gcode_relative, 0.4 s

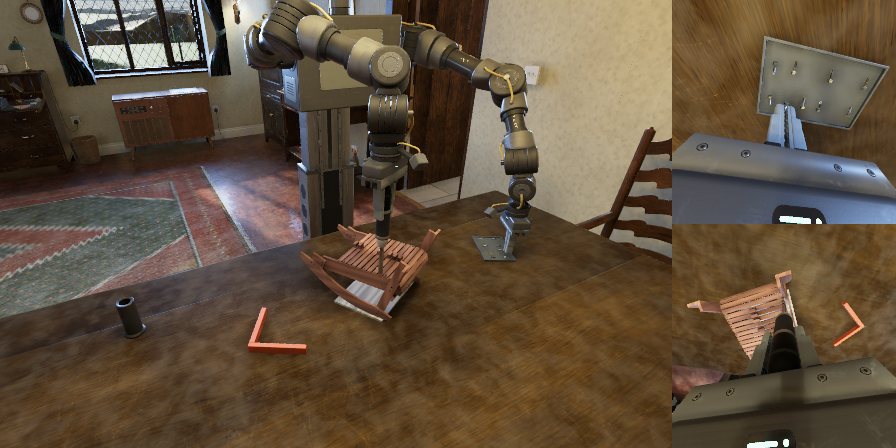R 645 -167 295, 0 0 -100, 50 -87 0, 31. L 572 336 26, 0 0 -100, -88 48 0, 3. Base. Camera 1287 -552 657, -81 34 -47, 40 92 -2

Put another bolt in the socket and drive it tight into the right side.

T1 G91 G1 X0.0 Y0.0 Z0.0 A0.0 B0.0 C0.0 S0.0
T2 G91 G1 X0.0 Y0.1 Z1.5 A0.0 B0.0 C0.0 S0.4
